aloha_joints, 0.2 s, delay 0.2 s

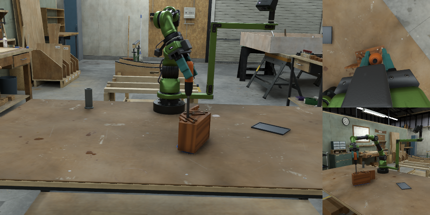R joints 0 27 -7 70 10 86 -101, 532 63 286, 26 47 -84, 89 -46 1, 34. Camera 1688 -30 473, -97 -1 -26, -1 100 3
[0.006, 0.476, -0.120, 1.218, 0.170, 1.501, -1.771, 0.37]

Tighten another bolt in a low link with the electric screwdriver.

[0.004, 0.479, -0.121, 1.229, 0.172, 1.487, -1.770, 0.00]
